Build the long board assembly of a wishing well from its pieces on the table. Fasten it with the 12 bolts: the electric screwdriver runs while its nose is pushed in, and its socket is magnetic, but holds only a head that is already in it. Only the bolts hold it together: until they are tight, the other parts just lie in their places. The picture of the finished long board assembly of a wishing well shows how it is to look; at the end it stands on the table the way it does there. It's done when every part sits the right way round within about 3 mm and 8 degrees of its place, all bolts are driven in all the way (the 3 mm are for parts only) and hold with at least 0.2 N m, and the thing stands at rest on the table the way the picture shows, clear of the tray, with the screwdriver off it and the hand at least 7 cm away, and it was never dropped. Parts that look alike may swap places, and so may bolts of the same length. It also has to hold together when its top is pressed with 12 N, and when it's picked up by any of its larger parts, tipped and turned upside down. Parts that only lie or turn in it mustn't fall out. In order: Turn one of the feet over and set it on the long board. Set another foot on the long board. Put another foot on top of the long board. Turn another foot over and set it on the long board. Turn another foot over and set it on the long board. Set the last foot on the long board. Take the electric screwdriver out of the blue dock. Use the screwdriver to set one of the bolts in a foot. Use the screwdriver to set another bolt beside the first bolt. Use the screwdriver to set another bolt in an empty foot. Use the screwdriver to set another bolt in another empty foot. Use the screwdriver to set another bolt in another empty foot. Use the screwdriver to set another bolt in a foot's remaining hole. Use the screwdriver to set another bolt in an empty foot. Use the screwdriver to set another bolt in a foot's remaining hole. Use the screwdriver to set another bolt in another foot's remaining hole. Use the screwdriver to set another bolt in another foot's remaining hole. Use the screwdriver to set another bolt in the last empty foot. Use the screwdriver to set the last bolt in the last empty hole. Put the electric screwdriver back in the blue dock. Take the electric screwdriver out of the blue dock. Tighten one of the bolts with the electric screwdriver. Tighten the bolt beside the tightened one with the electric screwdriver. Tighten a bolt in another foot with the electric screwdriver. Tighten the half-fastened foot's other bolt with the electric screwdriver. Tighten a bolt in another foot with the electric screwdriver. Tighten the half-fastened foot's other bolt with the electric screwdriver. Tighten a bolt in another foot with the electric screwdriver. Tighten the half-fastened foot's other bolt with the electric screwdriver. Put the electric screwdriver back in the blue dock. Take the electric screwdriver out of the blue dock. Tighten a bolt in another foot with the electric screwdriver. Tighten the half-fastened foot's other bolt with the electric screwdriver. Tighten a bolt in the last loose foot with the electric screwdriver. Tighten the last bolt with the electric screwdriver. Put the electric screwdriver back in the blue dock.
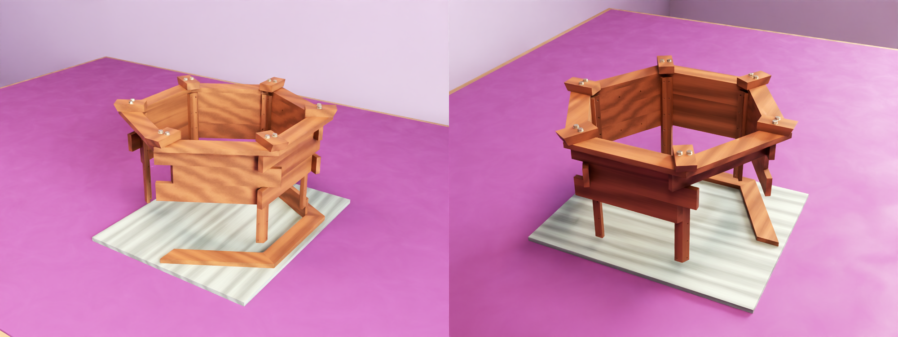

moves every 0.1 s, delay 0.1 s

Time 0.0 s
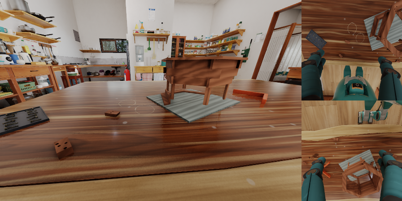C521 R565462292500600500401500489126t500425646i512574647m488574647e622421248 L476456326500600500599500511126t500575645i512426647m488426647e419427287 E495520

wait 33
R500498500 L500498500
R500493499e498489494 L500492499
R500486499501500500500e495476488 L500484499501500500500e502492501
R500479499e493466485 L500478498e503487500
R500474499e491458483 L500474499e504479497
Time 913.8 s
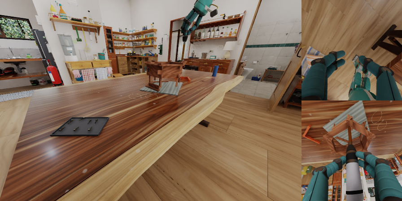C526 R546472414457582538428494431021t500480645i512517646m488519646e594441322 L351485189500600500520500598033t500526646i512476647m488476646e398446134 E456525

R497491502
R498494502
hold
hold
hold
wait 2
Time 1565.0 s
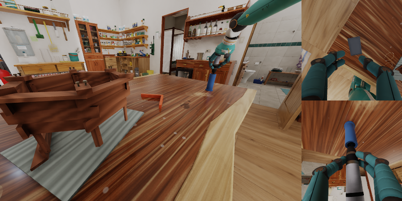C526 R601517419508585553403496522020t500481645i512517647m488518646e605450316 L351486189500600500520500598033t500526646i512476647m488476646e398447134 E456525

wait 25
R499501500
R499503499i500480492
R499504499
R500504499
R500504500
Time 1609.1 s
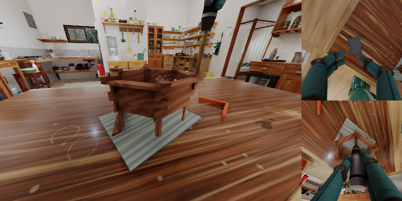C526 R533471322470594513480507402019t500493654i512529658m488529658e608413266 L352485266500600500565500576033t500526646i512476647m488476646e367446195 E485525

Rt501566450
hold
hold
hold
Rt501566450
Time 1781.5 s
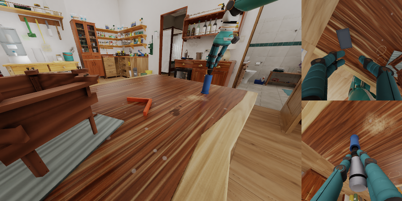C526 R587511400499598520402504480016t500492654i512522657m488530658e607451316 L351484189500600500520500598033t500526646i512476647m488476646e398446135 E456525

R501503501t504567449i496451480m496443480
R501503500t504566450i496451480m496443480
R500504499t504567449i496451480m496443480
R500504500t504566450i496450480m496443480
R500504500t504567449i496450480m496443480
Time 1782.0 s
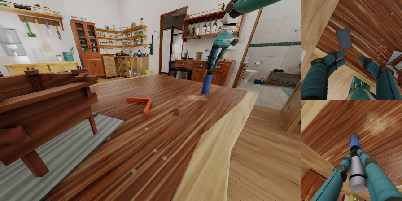C526 R587513400500598520402504480016t500492654i512522657m488530658e606451316 L351484189500600500520500598033t500526646i512476647m488476646e398446135 E456525

R499503500t504566450i496451480m496443480
Rt504567449i496451480m496443480
R500500500t504566450i496451480m496443480
Rt504567449i496451480m496443480
Rt504566450i496451480m496443480
Rt504567449i496451480m496443480
R500500500t500536485i500495499m500488499
Rt500517495i500508500m500501500
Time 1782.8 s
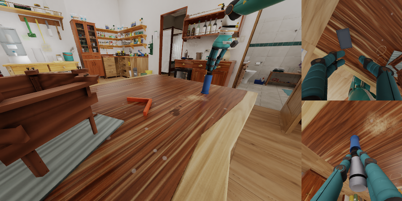C526 R587514400500598520402504480016t500492654i512522657m488530658e606451316 L351484189500600500520500598033t500526646i512476647m488476646e398446135 E456525

Rt500484502i500525498m500516498
Rt500449499i500535494m500532492
Rt500435494i500538492m500534491
Rt500446490i500526493m500525493
Ri500515495m500514495
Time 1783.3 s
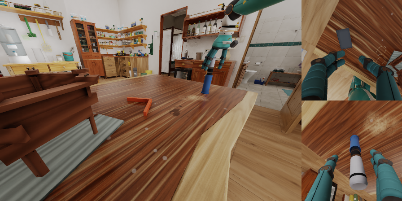C526 R587514400500598520402504480099t500445653i512560652m488562652e606451316 L351484189500600500520500598033t500526646i512476647m488476646e398446135 E456525

Rt500487494i500511495m500508496
Rt500494497m500506497
hold
R500500500501500500500
R501501501504500502500
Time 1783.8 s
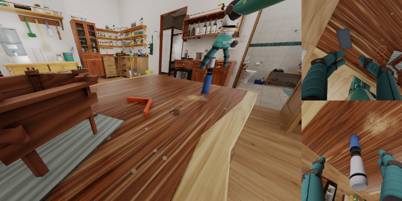C526 R587514400499598520402504480126t500425645i512573647m488573647e606451316 L351484189500600500520500598033t500526646i512476647m488476646e398446135 E456525

R502502502507500503500e513505489
R502502502509500503500t500501500
R500502502509500504500
R501503501507500503500
R501501501505500502500
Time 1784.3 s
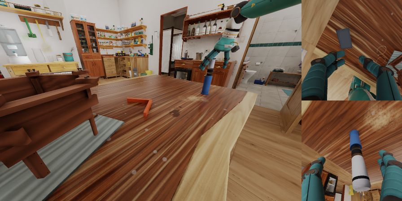C526 R588516401494594533402501480126t500425645i512574646m488574647e613456311 L351485189500600500520500598033t500526646i512476647m488476646e398447135 E456525

hold
hold
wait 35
Rt500503502i500498501m500498501
Rt500522508i500489505m500492504
Rt500556510i500466510m500470509
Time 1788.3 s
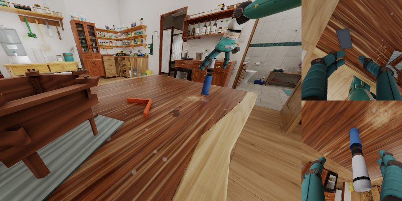C526 R588516402493593536402500480126t500427646i512573647m488573647e615457309 L351485189500600500520500598033t500526646i512476647m488476646e398446134 E456525

Rt500584499i500444509m500447509
Rt500593478i500446504m500447505
Rt500565476i500464500m500464501
Rt500545477i500475498m500478499
Rt500545476i500472497m500477498
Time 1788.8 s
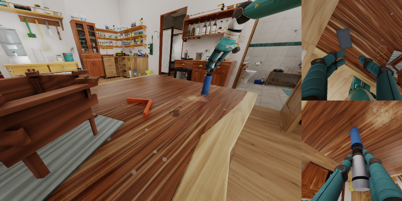C526 R589516402494593536402501480021t500497653i512536658m488534657e614457309 L351485189500600500520500598033t500526646i512476647m488476646e398446135 E456525

Rt500547473i500469497m500472498
Rt500550469i500464496m500468497
R496498500t500554464i500463496m500465496
R496491500t500555463i500458493m500463496
R495482500t500557461i500455492m500460494
R495472500i500453491m500458494
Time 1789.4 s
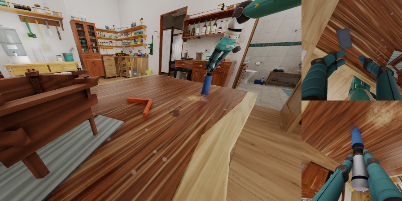C526 R589515402494593536402502480022t500498653i512536658m488536658e614457309 L351485189500600500520500598033t500526646i512476647m488476646e398446134 E456525

R495466500t500559459i500451489m500456492
R496462500i500449488m500454491
R496461501t500561456i500447486m500453490
R496462501t500561457i500445485m500452488
R496464502t500563454i500443483m500450487
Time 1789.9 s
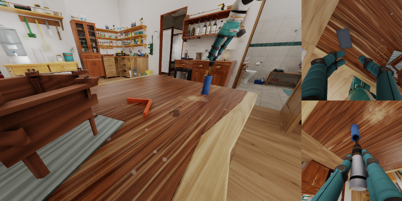C526 R588498402495593536402502480020t500495654i512533658m488531658e613455310 L351485189500600500520500598033t500526646i512476647m488476646e398446134 E456525

R496468502i500441481m500449485
R497474502t500564453i500439479m500448484
R499486501t500564452i500437478m500448484
Rt500565451m500448483
R500499500
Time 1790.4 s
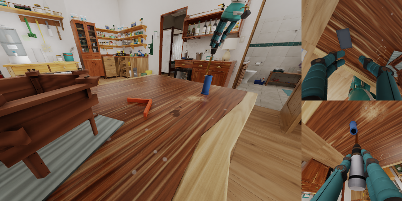C526 R587485402493593536402501480019t500493654i512532658m488527658e610452312 L351485189500600500520500598033t500526646i512476647m488476646e398446134 E456525

Rt500566450m500448483
Rm500448482
Rt500566449m500447482
Rt500566450m500448482
Rt500566449m500447482
Rt500566450m500447481
Rt500566449
Rt500566450
Rt500567449m500447480
Rt500566450m500446480
Rt500567449
Rt500567450
Rt500567449
Rt500567450
Rt500567449
Rt500567450
Rt500567449
Rt500567450
Rt500567449
Rt500567450
Rt500567449
Rt500567450
Rt500567449
Rt500567450
Rt500567449
Rt500567450
Rt500567449
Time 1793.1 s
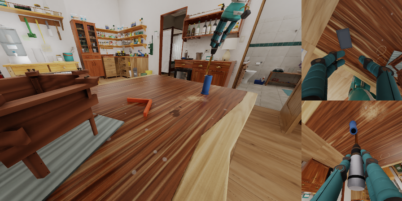C526 R587485402493593536402500480019t500492654i512530658m488525657e610452312 L351485189500600500520500598033t500526646i512476647m488476646e398446134 E456525

Rt500567450
Rt500567449
Rt500567450
Rt500567449
Rt500567450
Rt500567449
Rt500567450
Rt500567449
Rt500567450
Rt500567449
Rt500567450
Rt500567449
Rt500567450
Rt500567449
Rt500567450
Rt500567449
Rt500567450
Rt500567449
Rt500567450
Rt500567449
Rt500567450
Rt500567449
Rt500567450
Rt500567449
Rt500567450
Rt500567449
Rt500567450
Rt500567449
Rt500567450
Rt500567449
Rt500567450
Rt500567449
Rt500567450
Rt500567449
Rt500567450
Rt500567449
Rt500567450
Rt500567449
Rt500567450
Rt500567449
Rt500567450
Rt500567449
Rt500567450
Rt500567449
Rt500567450
Rt500567449
Rt500567450
Rt500567449
Rt500567450
Rt500567449
Rt500567450
Rt500567449
Rt500567450
Rt500567449
Rt500567450
Rt500567449
Rt500567450
Rt500567449
Rt500567450
Rt500567449
Rt500567450
Rt500567449
Rt500567450
Rt500567449
Rt500567450
Rt500567449
Rt500567450
Rt500567449
Rt500567450
Rt500567449
Rt500567450
Rt500567449
Rt500567450
Rt500567449
Rt500567450
Rt500567449
Rt500567450
Rt500567449
Rt500567450
Rt500567449
Rt500567450
Rt500567449
Rt500567450
Rt500567449
Rt500567450
Rt500567449
Rt500567450
Rt500567449
Rt500567450
Rt500567449
Rt500567450
Rt500567449
Rt500567450
Rt500567449
Rt500567450
Rt500567449
Rt500567450
Rt500567449
Rt500567450
Rt500567449
Rt500567450
Rt500567449
Rt500567450
Rt500567449
Rt500567450
Rt500567449
Rt500567450
Rt500567449
Rt500567450
Rt500567449
Rt500567450
Rt500567449
Rt500567450
Rt500567449
Rt500567450
Rt500567449
Rt500567450
Rt500567449
Rt500567450
Rt500567449
Rt500567450
Rt500567449
Rt500567450
Rt500567449
Rt500567450
Rt500567449
Rt500567450
Rt500567449
Rt500567450
Rt500567449
Rt500567450
Rt500567449
Rt500567450
Rt500567449
Rt500567450
Rt500567449
Rt500567450
Rt500567449
Rt500567450
Rt500567449
Rt500567450
Rt500567449
Rt500567450
Rt500567449
Rt500567450
Rt500567449
Rt500567450
Rt500567449
Rt500567450
Rt500567449
Rt500567450
Rt500567449
Rt500567450
Rt500567449
Rt500567450
R500498499t500567449
R500497499t500567450
R500496499t500567449
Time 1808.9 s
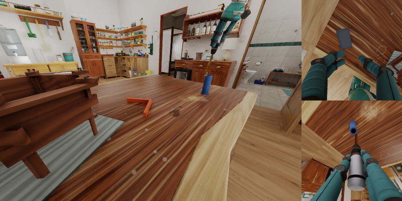C526 R587484402493593536402500480019t500492654i512530658m488525657e610452312 L351485189500600500520500598033t500526646i512476647m488476646e398446134 E456525

R500497500t500567450
Rt500567449
Rt500567450
Rt500567449
Rt500567450
Rt500567449 B500501502
Rt500567450 B499504511
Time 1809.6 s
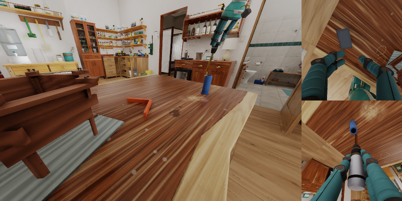C526 R587484402493593536402500480019t500492654i512530658m488525657e610452312 L351485189500600500520500598033t500526646i512476647m488476646e398446134 E456525

Rt500567449 B498508525
Rt500567450 B497512540
Rt500567449 B495516552
Rt500567450 B494519562
Rt500567449 B494521569
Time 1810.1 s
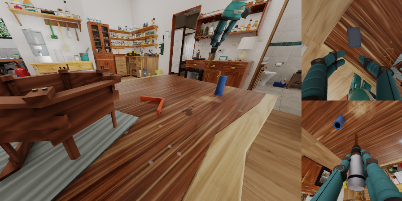C526 R587484402493593536402500480019t500492654i512530658m488525657e610452312 L351485189500600500520500598033t500526646i512476647m488476646e398446134 E456525

Rt500567450 B493522572
Rt500567449 B493523572
Rt500567450 B493522569
Rt500567449 B494519563
Rt500567450 B495516555
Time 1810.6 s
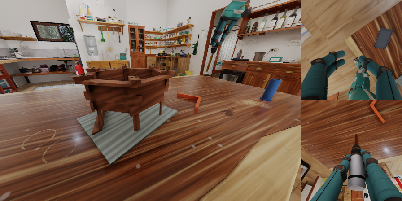C526 R587484402493593536402500480018t500492654i512530658m488525657e610452312 L351485189500600500520500598033t500526646i512476647m488476646e398446134 E456525

Rt500567449 B496513542
Rt500567450 B498509528
Rt500567449 B499504514
Rt500567450
Rt500567449
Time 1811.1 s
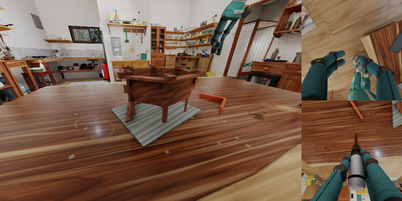C526 R587483402493593536402501480018t500492654i512530658m488525657e610452313 L351485189500600500520499598033t500526646i512476647m488476646e398446135 E456525

Rt500567450
Rt500567449
Rt500567450
Rt500567449
Rt500567450
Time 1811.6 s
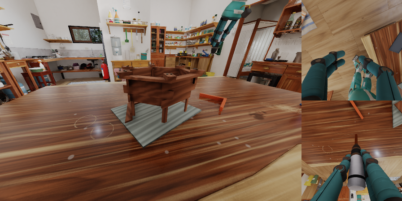C526 R587484402493593536402500480018t500492654i512530658m488525657e610452312 L351485189500600500520500598033t500526646i512476647m488476646e398446135 E456525

Rt500567449
Rt500567450
Rt500567449
Rt500567450
Rt500567449
Rt500567450
Rt500567449
Rt500567450
Rt500567449
Rt500567450
Rt500567449
Rt500567450
Rt500567449
Rt500567450
Rt500567449
Rt500567450
Rt500567449
Rt500567450
Rt500567449
Rt500567450
Rt500567449
Rt500567450
Rt500567449
hold
hold
Rt500567450
Rt500567449
hold
hold
Rt500567450
Rt500567449
Rt500567450
Rt500567449
Rt500567450
Rt500567449
Rt500567450
Rt500567449
Rt500567450
Rt500567449
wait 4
Rt500567450
Rt500567449
hold
hold
Rt501567450
Rt501567449
hold
hold
hold
R499492499500498500500
R497481498500496500500t501567450
R488472494500490499500t501567449
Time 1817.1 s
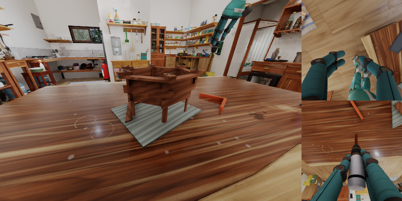C526 R587481402492593536402500478018t500492654i512530658m488525657e610452312 L351485189500600500520500598033t500526646i512476647m488476646e398446134 E456525

R478469489500482498500
R468471483500476498500
R462477477500474498500t501567450
R459481474500473498500t501567449
R458482474500474499500t501567450
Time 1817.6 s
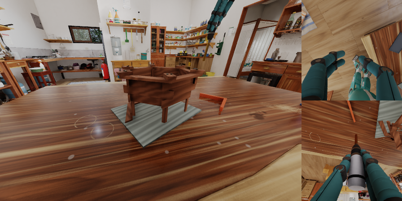C526 R572467393483593531418504443018t500492654i512530658m488525657e607449314 L351485189500600500520500598033t500526646i512476647m488476646e398446134 E456525

R458482474500474499500t501567449
R458483474501474499500t501567450
R458485475501474499500t501567449
R458488474501475498500t501566450
R461494474501477499500t501567449
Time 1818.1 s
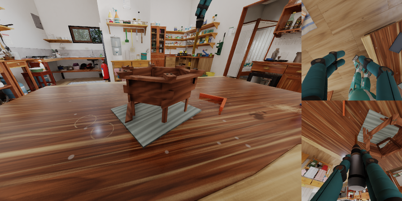C526 R549459379472594522455507411018t500492654i512530658m488525657e604446317 L351485189500600500520500598033t500526646i512476647m488476646e398446134 E456525

R464500476500479500500t501566450
R473508481500483500500t501567449
R481516487501486500500
R489518492500490500500
R496516497
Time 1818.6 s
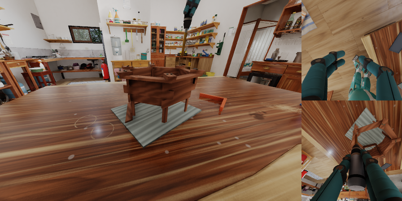C526 R533463368468594513487509401018t500492654i512530658m488525657e601445318 L351485189500600500520500598033t500526646i512476647m488476646e398446134 E456525

R500510499
R501504500
hold
Rt501566450
Rt501567449
Rt501566450
Rt501567449
Rt501566450
Rt501567449
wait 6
Rt501567450
Rt501567449
Rt501566450
Rt501567449
Rt501566450
Rt501567449
Rt501566450
Rt501567449
hold
hold
Rt501566450
Rt501567449
Rt501566450
Rt501567449
hold
hold
Rt501566450
Rt501567449
Rt501566450
Rt501567449
hold
Rt501567449
Rt501566450
Rt501567449
Rt501566450
R501500499t501567449e502498498
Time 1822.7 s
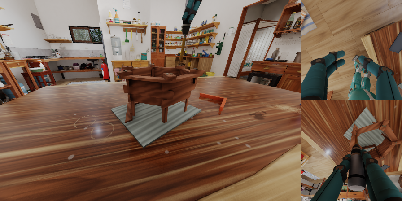C526 R533467367467594512489509401018t500492654i512530658m488525657e602446318 L351485189500600500520500598033t500526646i512476647m488476646e398446134 E456525

R502502498
R502504498t501567449
R502505499t501566450
R501504499t501567449
R500503499t501566450
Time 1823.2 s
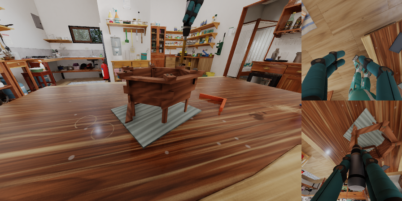C526 R534469367467594512489509401018t500492654i512530658m488525657e604447317 L351485189500600500520500598033t500526646i512476647m488476646e398447134 E456525

R500504500t501567449
R500506500
R500508500t501567449m499447480
R500509501t501566450
R500508501t501567449
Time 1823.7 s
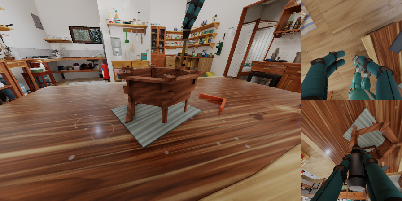C526 R533470367467594512489509401018t500492654i512530658m488525657e605448316 L351485189500600500520500598033t500526646i512476647m488476646e398447135 E456525

Rt501567450m499447479
Rt501567449m499447479
Rt501567450
R501505501t501567449
Rt501567450
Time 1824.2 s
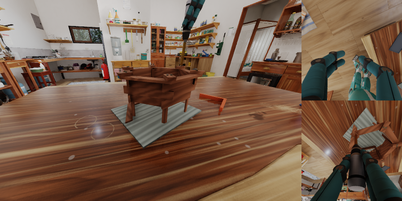C526 R533471367467594512489509401018t500492654i512530658m488524657e605448316 L351485189500600500520500598033t500526646i512476647m488476646e398447135 E456525

Rt501567449
Rt501567450
Rt501567449
R500505500t501567450
Rt501567449
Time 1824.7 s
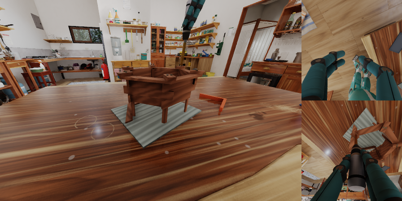C526 R533471367467594512489509401018t500492654i512530658m488524657e605448316 L351485189500600500520500598033t500526646i512476647m488476646e398447135 E456525

R501505501t501567450
Rt501567449
Rt501567450
R500505501t501567449
Rt501567450
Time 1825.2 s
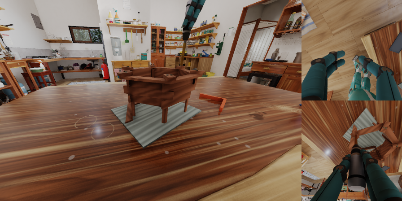C526 R534472367467594512489509401018t500492654i512530658m488524657e605448316 L351485189500600500520500598033t500526646i512476647m488476646e398447135 E456525

Rt501567449
R500505501t501567450
Rt501567449
R500506500t501567450
Rt501567449
